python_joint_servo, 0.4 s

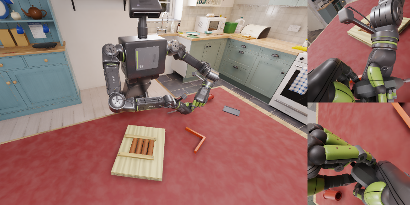R joints 54 12 -88 93 65 -27 113, 347 229 102, -45 89 -11, 66 25 -70, 0, tips 16 51 123, 17 60 124, 6 42 78, -10 38 74, -22 36 71. L joints 27 55 -28 116 82 -72 -9, 398 196 125, -16 -13 -98, -62 78 0, 15, tips 15 -26 124, 15 -69 125, 7 -45 63, -10 -43 56, -22 -42 51. Torso joints 402. Base. Camera 946 -368 681, -72 37 -58, 43 90 3
right.servo_j([0.944, 0.203, -1.534, 1.619, 1.139, -0.477, 1.967])
right.gripper.move(0.000)
right.move_thumb(0.016, 0.051, 0.123)
right.move_index(0.017, 0.060, 0.124)
right.move_middle(0.006, 0.042, 0.078)
right.move_ring(-0.010, 0.038, 0.074)
right.move_little(-0.022, 0.036, 0.071)
left.servo_j([0.475, 0.962, -0.486, 2.029, 1.423, -1.257, -0.157])
left.gripper.move(0.015)
left.move_thumb(0.015, -0.026, 0.124)
left.move_index(0.015, -0.069, 0.125)
left.move_middle(0.007, -0.045, 0.063)
left.move_ring(-0.010, -0.043, 0.056)
left.move_little(-0.022, -0.042, 0.051)
torso.move(0.402)
base.move(0.000, 0.000, 0.000)

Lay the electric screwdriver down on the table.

right.servo_j([0.944, 0.203, -1.535, 1.619, 1.138, -0.479, 1.969])
right.gripper.move(0.065)
right.move_thumb(0.013, -0.001, 0.126)
right.move_index(0.018, 0.096, 0.127)
right.move_middle(0.003, 0.086, 0.123)
right.move_ring(-0.013, 0.076, 0.118)
right.move_little(-0.024, 0.059, 0.101)
left.servo_j([0.476, 0.963, -0.486, 2.029, 1.423, -1.258, -0.155])
left.gripper.move(0.000)
left.move_thumb(0.017, -0.047, 0.118)
left.move_index(0.018, -0.048, 0.119)
left.move_ring(-0.010, -0.042, 0.056)
left.move_little(-0.021, -0.041, 0.051)
